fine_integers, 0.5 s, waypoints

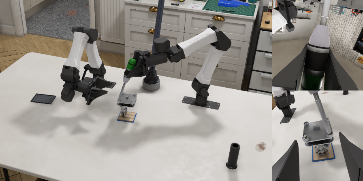R 339 -122 166, -11 97 -22, 99 12 1, 75. L 328 -21 254, 64 -77 -10, 77 64 0, 36. Camera 1810 527 1150, -80 -27 -53, -33 94 2
33929,-12223,16573,-12719,-14408,-10222,7500,32788,-2059,25386,7289,15495,-6576,3553

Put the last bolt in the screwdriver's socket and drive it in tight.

33906,-12220,16582,-12712,-14410,-10229,7497,31640,-708,25129,6699,14182,-6936,2553
